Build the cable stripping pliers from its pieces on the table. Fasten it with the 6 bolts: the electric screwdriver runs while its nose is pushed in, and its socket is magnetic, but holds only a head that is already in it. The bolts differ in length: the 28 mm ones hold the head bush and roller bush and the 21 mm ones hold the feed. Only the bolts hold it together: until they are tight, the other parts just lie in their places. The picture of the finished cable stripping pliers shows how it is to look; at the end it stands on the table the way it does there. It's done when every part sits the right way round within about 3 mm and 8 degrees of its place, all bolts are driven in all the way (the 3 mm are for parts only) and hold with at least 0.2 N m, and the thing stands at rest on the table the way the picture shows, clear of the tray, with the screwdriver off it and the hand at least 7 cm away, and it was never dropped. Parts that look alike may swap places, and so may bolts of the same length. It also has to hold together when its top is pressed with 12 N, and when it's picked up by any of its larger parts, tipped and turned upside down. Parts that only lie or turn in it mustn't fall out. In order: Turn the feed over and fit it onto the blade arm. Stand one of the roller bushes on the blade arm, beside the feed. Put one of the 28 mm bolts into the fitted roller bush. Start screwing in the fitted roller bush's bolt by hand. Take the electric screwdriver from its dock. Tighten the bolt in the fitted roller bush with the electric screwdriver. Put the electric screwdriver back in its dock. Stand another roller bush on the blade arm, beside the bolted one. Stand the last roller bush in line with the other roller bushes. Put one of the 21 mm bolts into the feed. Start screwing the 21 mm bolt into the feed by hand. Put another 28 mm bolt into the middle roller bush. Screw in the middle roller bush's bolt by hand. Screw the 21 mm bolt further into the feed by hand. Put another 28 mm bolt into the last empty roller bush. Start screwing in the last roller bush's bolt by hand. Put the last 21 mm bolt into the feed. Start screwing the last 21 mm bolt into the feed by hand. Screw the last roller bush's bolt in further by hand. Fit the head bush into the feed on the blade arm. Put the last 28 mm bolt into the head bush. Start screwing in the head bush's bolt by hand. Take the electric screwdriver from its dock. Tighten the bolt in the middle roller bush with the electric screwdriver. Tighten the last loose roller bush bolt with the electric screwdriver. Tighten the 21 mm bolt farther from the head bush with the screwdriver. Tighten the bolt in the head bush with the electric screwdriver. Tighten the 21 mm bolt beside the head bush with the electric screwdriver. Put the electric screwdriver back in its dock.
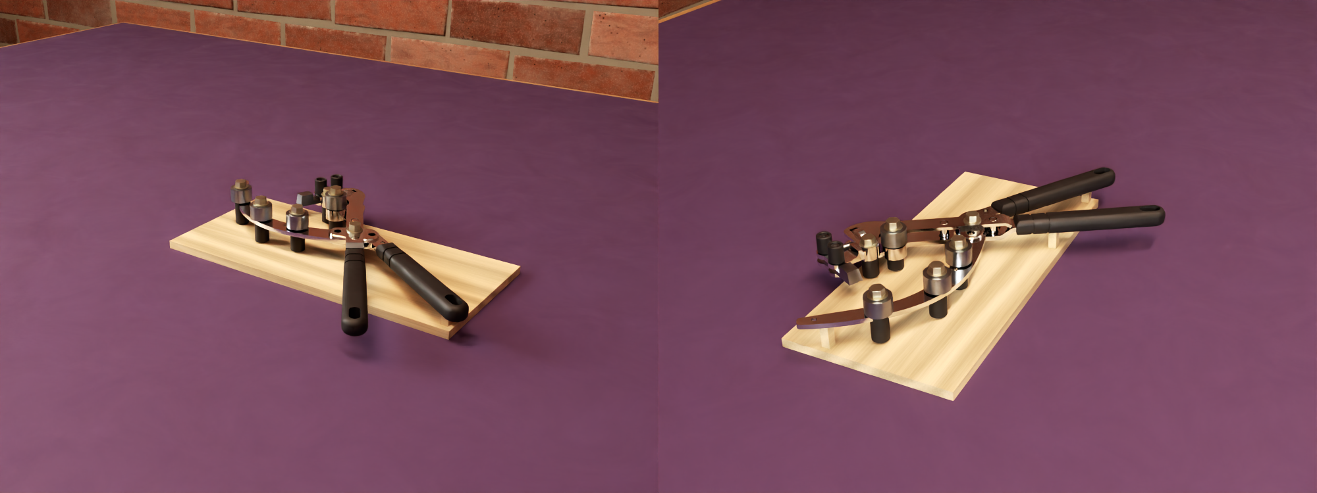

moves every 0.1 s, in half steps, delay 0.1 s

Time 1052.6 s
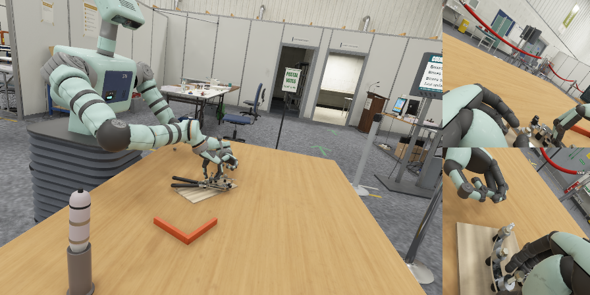C518 R505606474499600500600501496022t512522605i520557606m505557606e433558418 L518603494455517412411500546005t515473591i515448592m506464562e448585567

hold
R497496500t500503500i500496500m500497500
Ri500497499m500498499
Rt501507499i500496499m500497499
Rt501506499i500497499m500497499
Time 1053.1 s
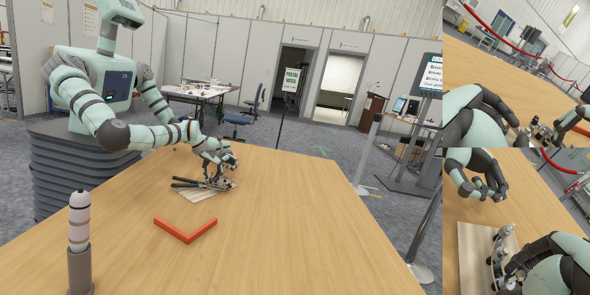C518 R505606473499600500600501496017t513524605i520554605m505555605e432558418 L518603494455517412411500546005t515473591i515448592m506464562e448585567

hold
Rt500503499i500498500
Ri500497500m500498500
R499496504t500503499
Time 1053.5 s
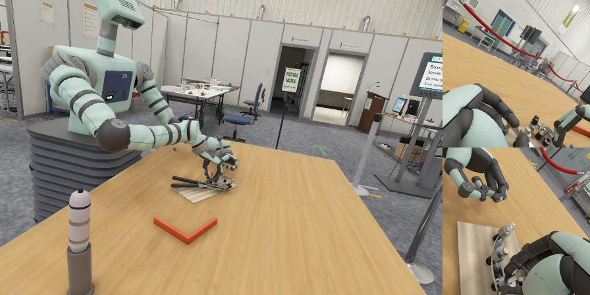C518 R505606473499600500600501496012t513528604i520553605m505553605e432558418 L518603494455517412411500546005t515473591i515448592m506464562e448585567

R500496506
R499498504
R496498502
R493496499t500502500
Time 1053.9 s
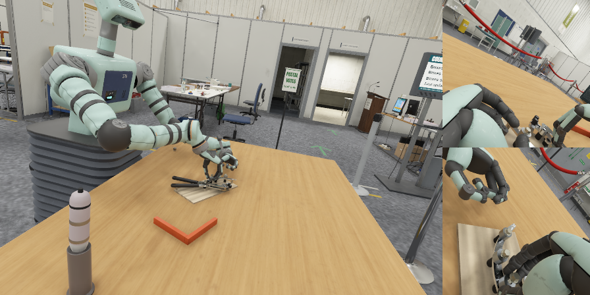C518 R505606474499600500600501496011t513528604i520552605m505552605e433558418 L518603494455517412411500546005t515473591i515448592m506464562e448585567

R494496497
R497498497t500501500i500499500m500499500
R500498497t500501500
R501496499m500501500
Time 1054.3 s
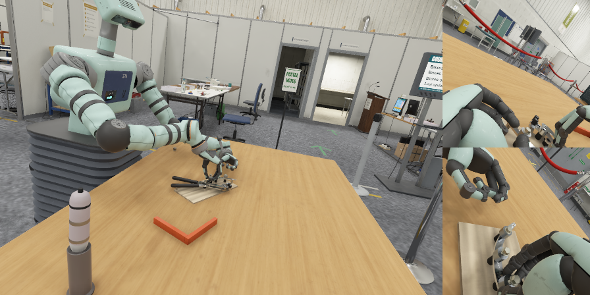C518 R504606474499600500600501496012t513527604i520552606m505552605e432558418 L518603494455517412411500546005t515473591i515448592m506464562e448585567

R501496499t501500500
R501498501
R500498503
R499496504
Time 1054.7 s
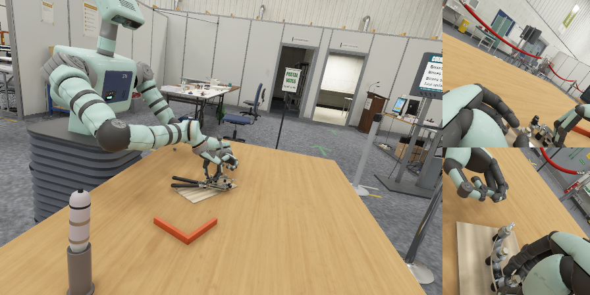C518 R505606473499600500600501496013t513527604i520552606m505553605e433558418 L518603494455517412411500546005t515473591i515448592m506464562e448585567

R497496503t499501500
R494496503
Ri500500499
R496498499
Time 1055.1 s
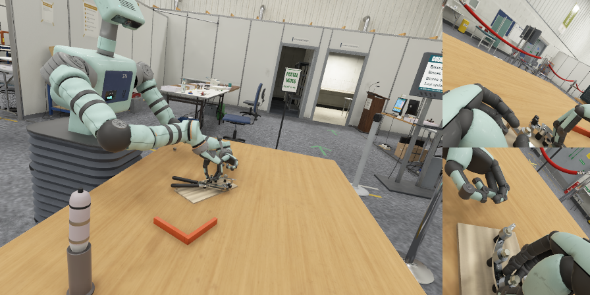C518 R505606474499600500600501496013t513527605i520551606m505553605e433559418 L518603494455517412411500546005t515473591i515448592m506464562e448585567

hold
R497496497
R498496496
hold
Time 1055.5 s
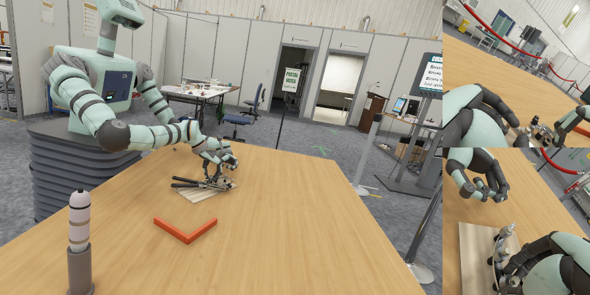C518 R504606474499600500600501496013t512527605i520552605m505553605e432558418 L518603495455517412411500546005t515473591i515448592m506464562e448585567

R500496500
R500496503
R502496504
hold
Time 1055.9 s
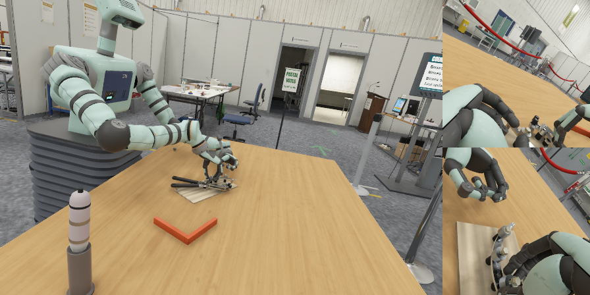C518 R505606474499600500600501496013t512527605i520552605m505553605e433558418 L518603494455517412411500546005t515473591i515448592m506464562e448585567

R496496502
hold
R497498500
Rt500499500i500501501
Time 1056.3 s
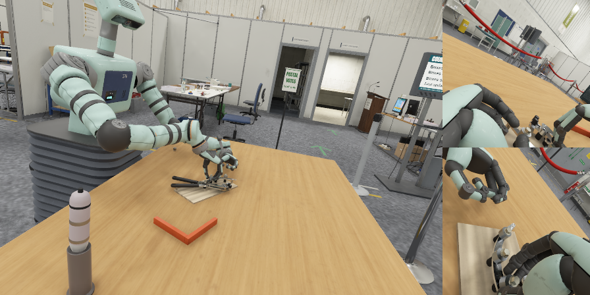C518 R505606474499600500600501496013t512527605i520552605m505553605e433558418 L518603494455517412411500546005t515473591i515448592m506464562e448585567

Rt500497500i500503501m500502500
Rt500495500i500504500m500503500
Rm500503500
hold
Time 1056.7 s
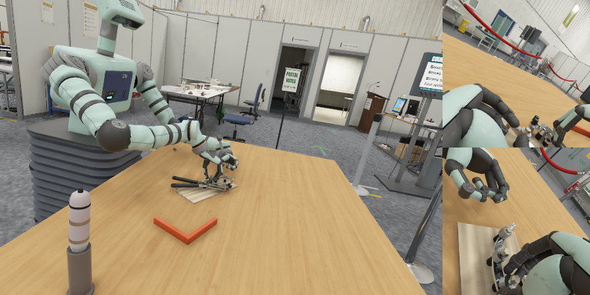C518 R505606474499600500600501496019t512524605i520555605m505555605e433559418 L518603494455517412411500546005t515473591i515448592m506464562e448585567

hold
R497494500
R497490500
R497486500
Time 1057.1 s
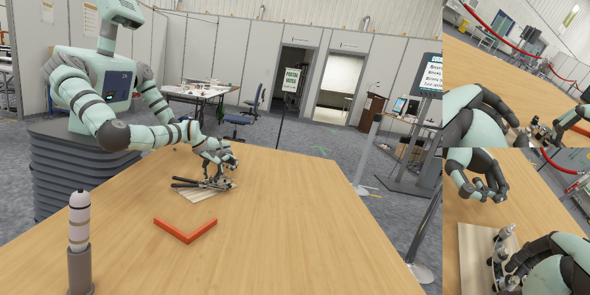C518 R505606474499600500600501496022t512522605i520556605m505556605e432558418 L518603494455517412411500546005t515473591i515448592m506464562e448585567

R497482500
R497484500
R499488501
hold
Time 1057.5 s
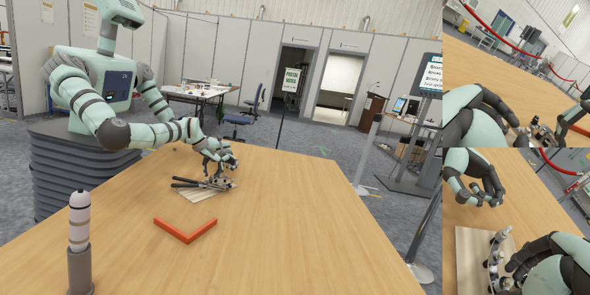C518 R504603474499600500600501496022t512522605i520556605m505556605e433557418 L518603494455517412411500546005t515473591i515448592m506464562e448585567

hold
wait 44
Rt500504500i500498500m500497500
R500496500t501506499i499499500m500498500
R500498500500496500500t502517495i499493498m500493497
